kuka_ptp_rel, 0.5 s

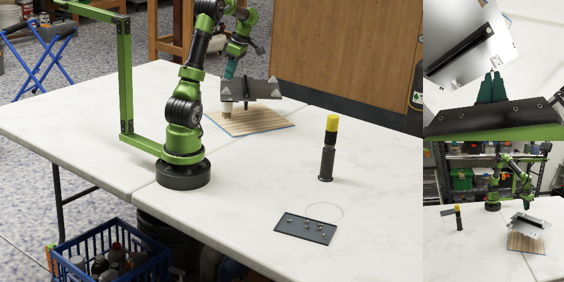R joints -12 21 3 90 -11 86 -124, 400 154 957, -12 23 -97, -95 -32 4, 6. Camera -1131 -1054 1618, 69 58 -43, 65 -76 3

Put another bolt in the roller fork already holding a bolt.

PTP_REL {A1 -0.13, A2 1.70, A3 4.17, A4 2.36, A5 -3.93, A6 0.99, A7 -14.38}
GRIP(0.5)
